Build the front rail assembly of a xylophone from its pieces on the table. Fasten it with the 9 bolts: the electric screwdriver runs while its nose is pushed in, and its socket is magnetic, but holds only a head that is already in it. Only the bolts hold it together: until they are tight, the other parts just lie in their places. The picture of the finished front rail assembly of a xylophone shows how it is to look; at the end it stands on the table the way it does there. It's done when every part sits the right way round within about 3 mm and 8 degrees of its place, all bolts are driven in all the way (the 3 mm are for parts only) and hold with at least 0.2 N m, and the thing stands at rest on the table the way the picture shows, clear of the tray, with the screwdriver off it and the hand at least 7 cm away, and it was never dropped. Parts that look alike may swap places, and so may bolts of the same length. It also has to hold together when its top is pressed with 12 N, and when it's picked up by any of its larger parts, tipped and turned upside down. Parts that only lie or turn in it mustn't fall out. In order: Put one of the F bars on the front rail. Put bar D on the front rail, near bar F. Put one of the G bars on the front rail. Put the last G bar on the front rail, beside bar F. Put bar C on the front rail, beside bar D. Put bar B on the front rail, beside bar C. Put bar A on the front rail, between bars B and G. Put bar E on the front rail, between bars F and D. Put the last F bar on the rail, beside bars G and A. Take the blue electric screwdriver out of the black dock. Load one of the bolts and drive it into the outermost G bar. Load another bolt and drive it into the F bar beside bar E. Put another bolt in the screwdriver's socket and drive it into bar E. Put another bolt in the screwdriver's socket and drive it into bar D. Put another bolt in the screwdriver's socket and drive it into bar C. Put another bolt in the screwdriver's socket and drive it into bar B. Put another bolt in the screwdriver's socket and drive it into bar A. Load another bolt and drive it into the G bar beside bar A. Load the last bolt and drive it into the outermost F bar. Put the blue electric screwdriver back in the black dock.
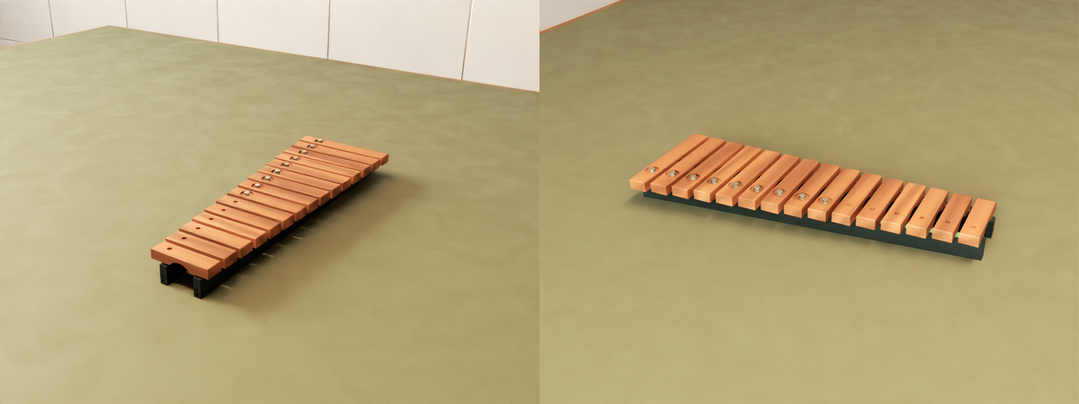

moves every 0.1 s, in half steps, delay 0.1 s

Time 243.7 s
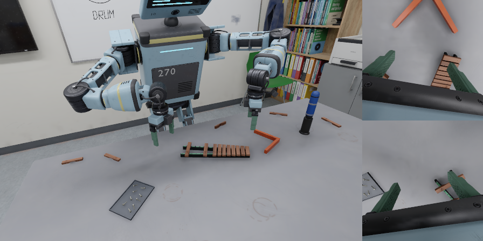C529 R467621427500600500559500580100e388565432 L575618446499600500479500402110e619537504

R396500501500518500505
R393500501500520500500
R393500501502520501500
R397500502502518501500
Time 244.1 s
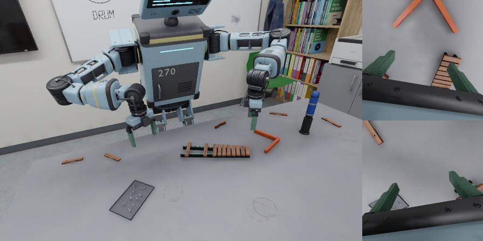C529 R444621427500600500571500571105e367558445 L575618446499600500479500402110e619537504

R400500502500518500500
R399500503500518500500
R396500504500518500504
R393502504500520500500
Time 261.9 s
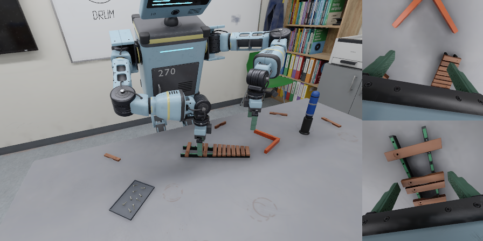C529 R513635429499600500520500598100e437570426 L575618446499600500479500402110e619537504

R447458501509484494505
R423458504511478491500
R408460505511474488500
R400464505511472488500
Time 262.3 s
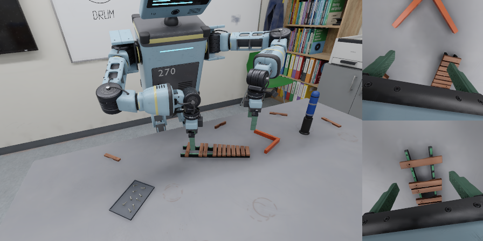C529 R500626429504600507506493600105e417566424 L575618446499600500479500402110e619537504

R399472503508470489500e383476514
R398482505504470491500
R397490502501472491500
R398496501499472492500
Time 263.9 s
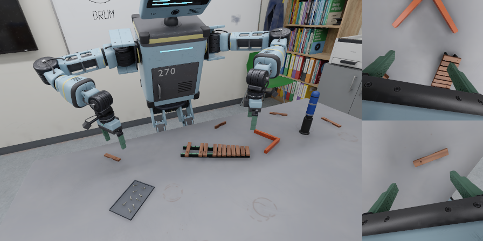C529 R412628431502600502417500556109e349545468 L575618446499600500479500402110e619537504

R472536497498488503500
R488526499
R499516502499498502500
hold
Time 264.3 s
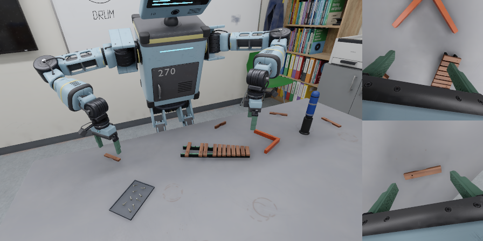C529 R407635430500600501413500549109e349546468 L575618446499600500479500402110e619537504

hold
hold
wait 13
R500504497
R500512497
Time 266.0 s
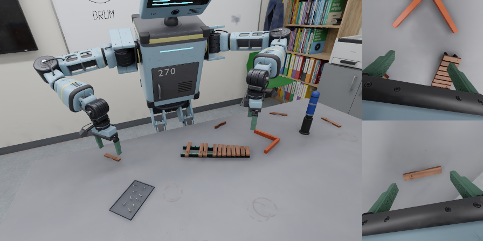C529 R407635430500600500413499549109e349546468 L575618446499600500479500402110e619537504

R501524498
R501534498501502498500
R501538498
R498534499
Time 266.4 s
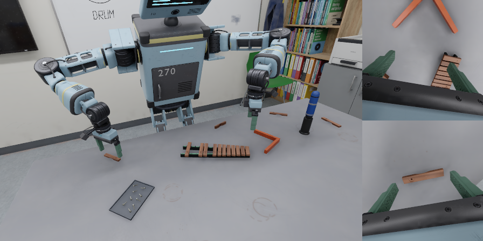C529 R407641430500600501413500550109e350549465 L575618446499600500479500402110e619537504

R500524500
R500514500
R500506500
R500502500
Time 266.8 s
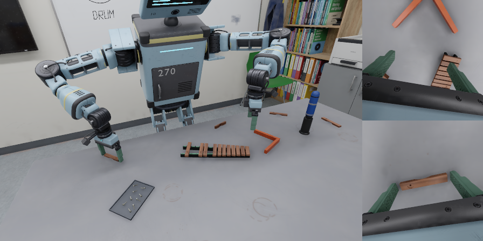C529 R407646430500600501413500550109e351550464 L575618446499600500479500402110e619537504

hold
R500500500500500500477
hold
hold
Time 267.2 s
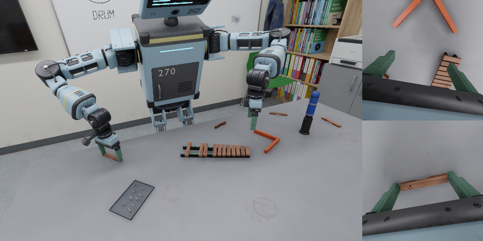C529 R407646430500600501413500550095e351550464 L575618446499600500479500402110e619537504

hold
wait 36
R500496500 L502500504500502500500
R500490500 L509498509500506500500
R504480501500502500500 L520498520499516504500
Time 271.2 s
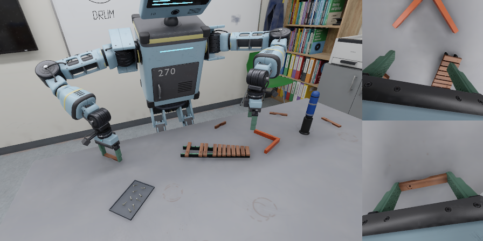C529 R407645430500600501413500550095e351550465 L576618447499600500477500403110e620537505

R516468502500506500500 L533496533500526507500
R538460503502516497500 L545496547499534509500
R562458500505524496500e514502473 L552494555497540510500
R582458500505530496500 L559494562497546510500
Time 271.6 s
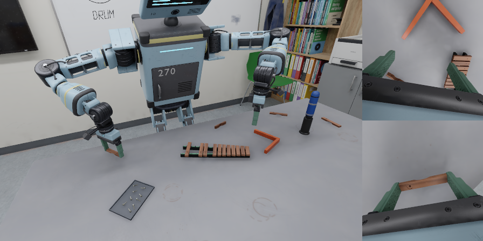C529 R415637430502600502419500559095e352549463 L585617456493600500454496411110e625538520

R594460499506536495500 L565494564496550509500
R598468501508538496500 L565498567494550508500
R600472501505538496500e552524434 L565496564491548506500
R602482502504538498500 L565498564493546503500
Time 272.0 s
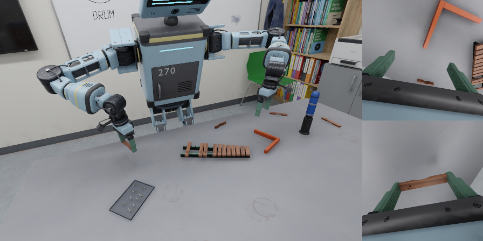C529 R436629430506600505439499579095e361554450 L599616470486599498426488434110e628539542

R603492501506538499500 L566500565493548500500
R604498499506536499500 L566498562491548499500
R603502501504536501500 L563502563494546498500
R603500498503534502500 L562504562495546496500
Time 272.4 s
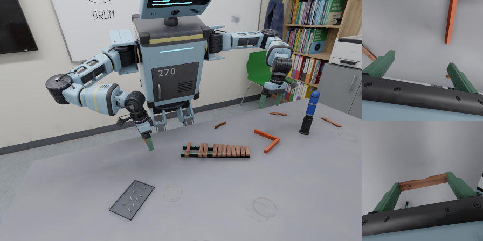C529 R458628430507599507463496593095e378562437 L613616484486599497408486464110e626542560

R603500498502534504500e598524450 L564510561495548494500
R603498498501534506500 L566516562494550491500
R601498497498534506500 L564522561494550491500e481512550
R601498497496534505500 L561530559497550490500
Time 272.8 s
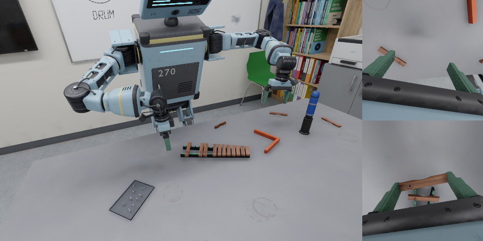C529 R480628430505600506488495599095e401567427 L626619498490599497401490501110e622543573

R602500499496534505500e611514484 L561536559501552488500
R598500497495534504500 L559538552501546488500e488504523
R590510498495530504500e597510499 L546544543500538490500
R569522500496524505500 L531544529501528491500e495508506
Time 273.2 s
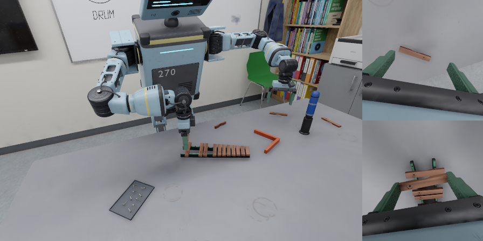C529 R501630430501600503513497599095e424572424 L638629510496600500406497534110e619544578

R551518495494516501500e555504510 L521532515500516493500
R522538504499508502500 L507534510501508498500e503508492
R511518495e510498510 L506516499
R496528505 L499516504e501508496
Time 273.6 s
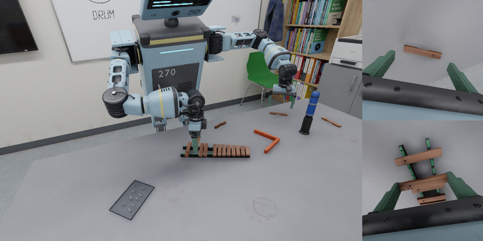C529 R508635430500600501521499598095e431575426 L641635512499600501409499542110e620544576

R501500496498500499500e499494504
L498506503e499508502
Re500490503
Le499508502
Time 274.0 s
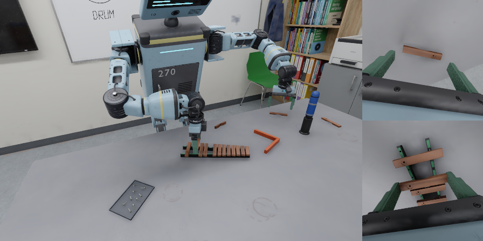C529 R508636430500600500521500598095e431575426 L641636512499600500409499542110e620544576

Re502492501
Le499506502
L501496498
hold
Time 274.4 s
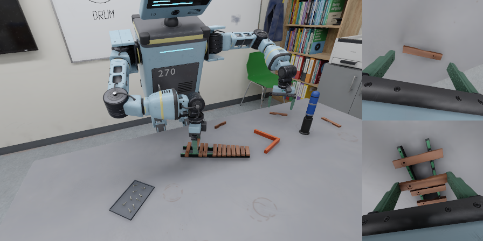C529 R508636430500600500521500598095e431575426 L641636512499600500409499542110e620544577

hold
hold
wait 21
R500502500 L500502500
R500506500 L500508500
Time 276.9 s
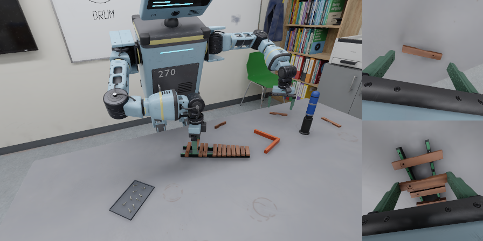C529 R508635429500600500521500598095e431574426 L641635512499600500409499542110e620544577

R500510500 L500518500
R500516500 L501530498501502498500
R502518501 L501536498
R502518501 L500536497
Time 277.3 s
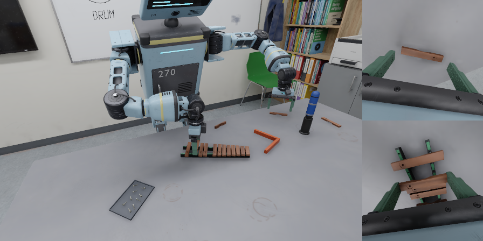C529 R508638429500600500521500598095e432576427 L641640512500600500410500543110e622544573

R500514500 L498530499e509494477
R498510499 L499518502
L500508500
hold
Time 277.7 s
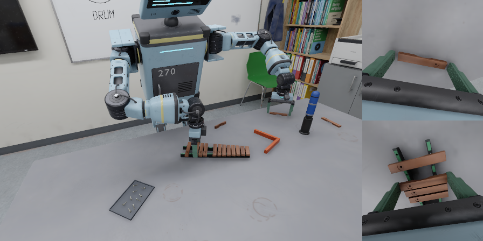C529 R508641429500600500521500598095e432576428 L641645512500600500409500542110e623544570

hold
hold
R500500500500500500514 L500500500500500500480
R500500500500500500509
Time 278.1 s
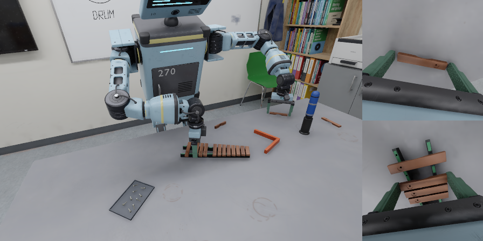C529 R508641429500600500521500598095e432576428 L641646511500600500409500542105e623544570

hold
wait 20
R500498500 L500498500
R500494500 L500492500
R500486500 L497484498500498500500
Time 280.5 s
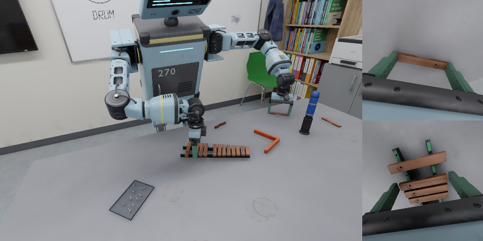C529 R508640429500600500521500598104e432576428 L641645511500600500409500542098e623544570

R498476499 L489474492500496500500
R494466498 L475468484501490498500
R481458492 L453466473503484500500
R466456485 L435468463504478498500
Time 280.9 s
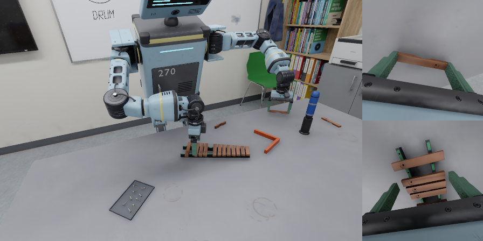C529 R508634429501600500521500598104e429573426 L637639509501600501407500537098e622543572

R445456477 L422470454502472497500
R429462471 L415474451502468497500
R414468465e418470497 L414476452502468497500
R404476462 L414476452502470497500
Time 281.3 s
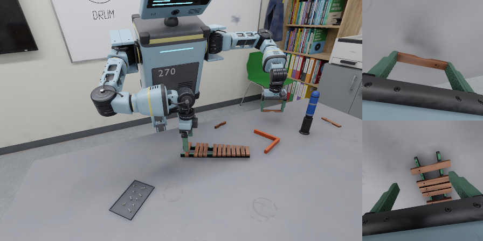C529 R495626424501600500521500598104e415567424 L620633499503600504401502517098e625543564

R403484460 L412478451502468497500
R407490462500500503500 L409484449501466498500
R408488460 L409488444500466497500e511500407
R412486461 L410492447498466496500
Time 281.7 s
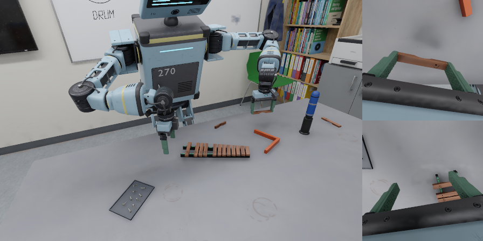C529 R474622415500600500521500598104e396563428 L601629488505600506400505493098e628544547

R421486465 L410496447498466496500
R436488473 L409500449498466499500e491508390
R457490481e467484511 L409498444497466498500
R475494490 L412498444497466498500
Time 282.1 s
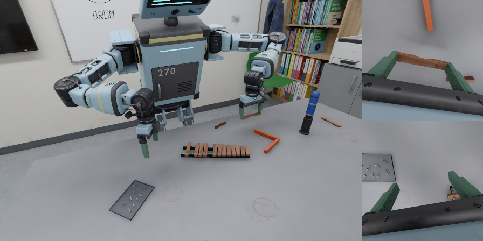C529 R458619408500600500521500598104e384559432 L581628476506600506406508468098e626545522

R490492493 L412498444496466499500
L411502448497468500500
R500500500 L411498448496468499500
L412500451494466501500e448516415
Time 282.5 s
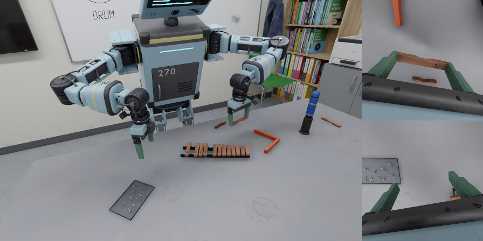C529 R456618407500600500521500598104e383558432 L562628464507600505417509445098e617549501

L410500447494466501500
L408500446496466502500
L405500446496464502500e432518426
L405498446496464502500
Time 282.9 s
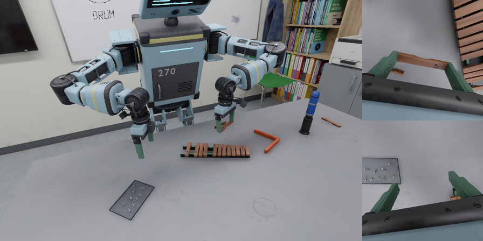C529 R456618407499600500521500598104e383558432 L542628453505600504434507425098e603552483

L409498449495466504500
L415500451496468505500
L414500448496466505500e425512453
L411502448496466505500
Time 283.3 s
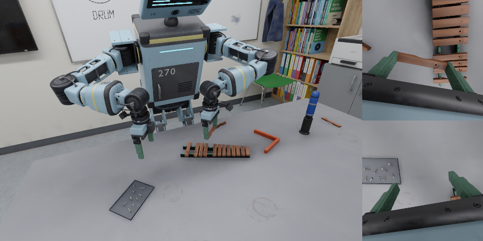C529 R456618407499600500521500598104e383558432 L523628441502600503455504411098e587556471

L418508453498468503500
L431516462498474503500
L453524473498482503500
L475530484498490503500
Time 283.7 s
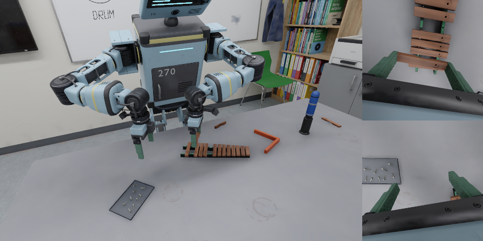C529 R456618407499600500521500598104e383558432 L506630432500600502476502403098e572561465

L490528493499496502500
L497520498
hold
hold
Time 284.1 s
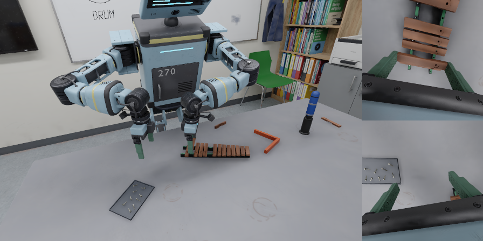C529 R456618407499600500521500598104e383558432 L504635430499600501479501402098e570564466

hold
L502500501
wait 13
L500502500
L498506499e498496499
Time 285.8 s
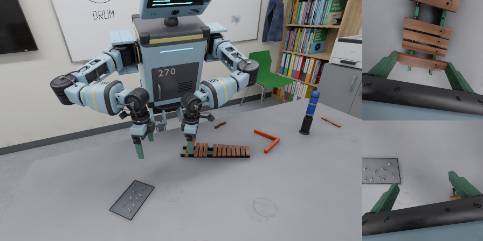C529 R456618407499600500521500598104e383558432 L504635430499600501479501402098e571564466

L498512499498498499500
L498516499497498500500
L499520502497500500500
L500518500
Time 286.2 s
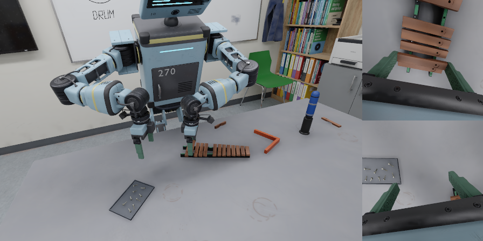C529 R456618407499600500521500598104e383558432 L503639430499600500480499402098e570565466

L500514497
L500508497
L500504500
hold
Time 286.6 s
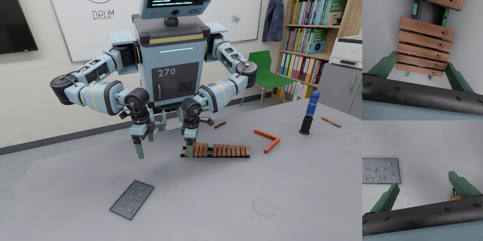C529 R456618407499600500521500598104e383558432 L503641430499600499480499402098e570566466

L500500500500500500514
L500500500500500500509
hold
hold
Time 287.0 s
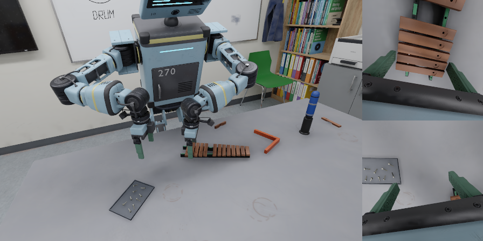C529 R456618407499600500521500598104e383558432 L504641430499600499480499402107e570566466

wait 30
L500498500
L499490502
L502480501
L504466501
L513458502
